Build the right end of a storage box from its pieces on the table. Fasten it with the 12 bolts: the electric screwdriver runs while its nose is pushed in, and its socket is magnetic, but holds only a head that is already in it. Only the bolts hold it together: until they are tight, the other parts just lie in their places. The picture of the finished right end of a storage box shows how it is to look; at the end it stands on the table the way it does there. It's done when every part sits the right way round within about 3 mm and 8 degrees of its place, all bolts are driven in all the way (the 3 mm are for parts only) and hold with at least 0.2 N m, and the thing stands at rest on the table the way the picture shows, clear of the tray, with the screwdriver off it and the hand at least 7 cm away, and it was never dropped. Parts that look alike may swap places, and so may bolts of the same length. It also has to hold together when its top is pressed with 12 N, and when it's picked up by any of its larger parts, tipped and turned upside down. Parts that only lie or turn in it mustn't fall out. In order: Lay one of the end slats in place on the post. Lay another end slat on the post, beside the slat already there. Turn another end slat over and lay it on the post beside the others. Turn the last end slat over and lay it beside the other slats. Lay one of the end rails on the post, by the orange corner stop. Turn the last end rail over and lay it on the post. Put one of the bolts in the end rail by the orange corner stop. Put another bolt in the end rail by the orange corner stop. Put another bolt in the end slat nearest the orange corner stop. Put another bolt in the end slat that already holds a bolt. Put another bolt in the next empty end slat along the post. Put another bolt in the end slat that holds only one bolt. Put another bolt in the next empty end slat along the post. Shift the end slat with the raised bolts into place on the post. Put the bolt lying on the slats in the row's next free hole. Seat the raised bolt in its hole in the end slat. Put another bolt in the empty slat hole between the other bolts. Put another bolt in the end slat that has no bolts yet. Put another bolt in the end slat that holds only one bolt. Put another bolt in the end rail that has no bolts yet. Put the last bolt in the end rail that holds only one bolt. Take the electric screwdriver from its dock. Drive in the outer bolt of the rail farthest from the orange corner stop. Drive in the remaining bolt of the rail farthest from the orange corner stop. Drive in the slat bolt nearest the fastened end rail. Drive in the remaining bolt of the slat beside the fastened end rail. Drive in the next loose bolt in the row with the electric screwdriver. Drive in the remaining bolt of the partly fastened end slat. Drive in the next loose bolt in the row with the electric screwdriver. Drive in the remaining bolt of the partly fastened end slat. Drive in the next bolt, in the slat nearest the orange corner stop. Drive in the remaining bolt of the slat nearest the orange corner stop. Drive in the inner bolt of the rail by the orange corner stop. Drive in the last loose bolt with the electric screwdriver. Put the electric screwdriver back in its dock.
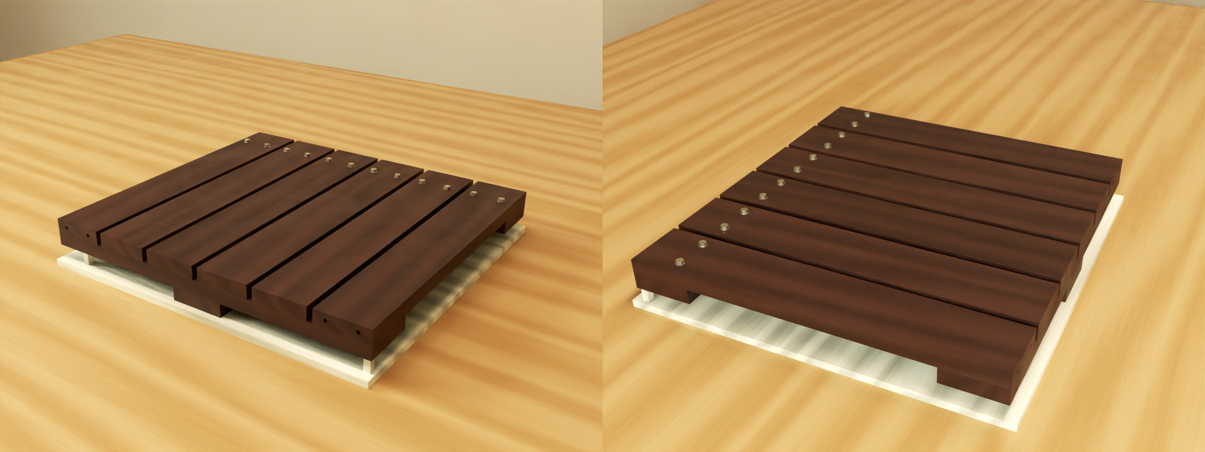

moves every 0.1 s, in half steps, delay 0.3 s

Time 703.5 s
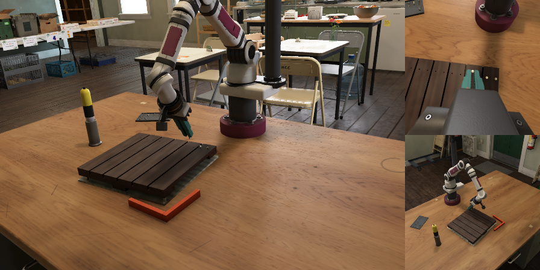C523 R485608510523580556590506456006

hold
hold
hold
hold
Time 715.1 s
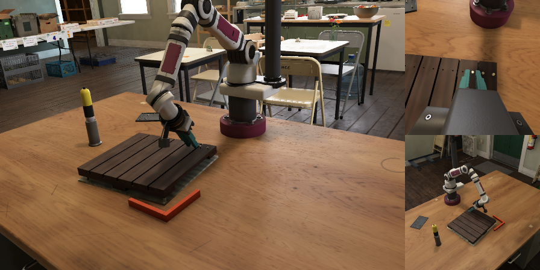C523 R486615509525579557589505455013

hold
hold
hold
hold
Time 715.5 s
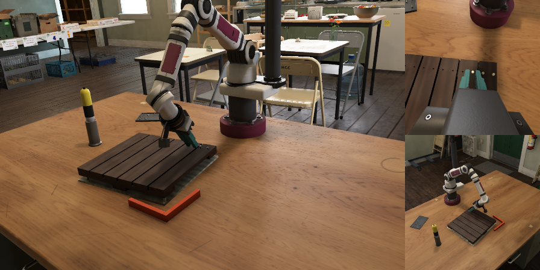C523 R486615509525579557589505455013

hold
hold
hold
hold
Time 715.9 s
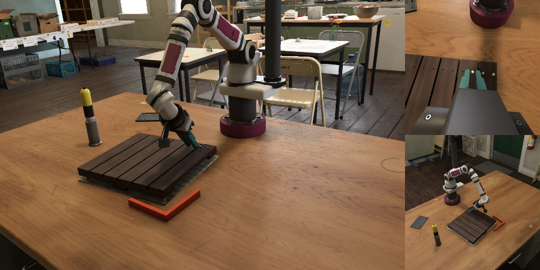C523 R486615509525579557589505455013

hold
hold
hold
hold
